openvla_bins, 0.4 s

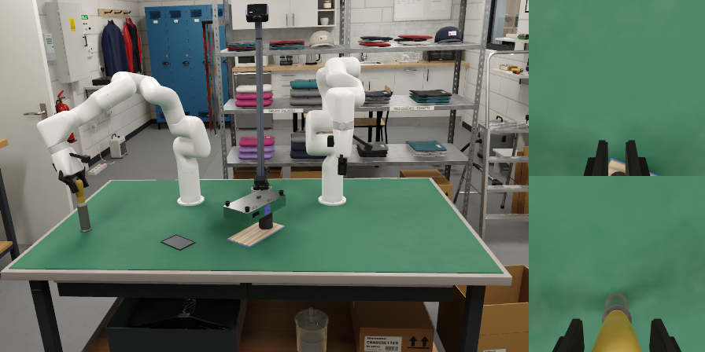R -745 36 1857, 39 90 19, -28 31 -91, 54. L 290 -31 1719, 4 95 32, -25 32 -91, 14. Camera 797, -3 -95 -32

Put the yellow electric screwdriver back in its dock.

128 100 118 128 128 128 154 128 128 128 128 128 128 41
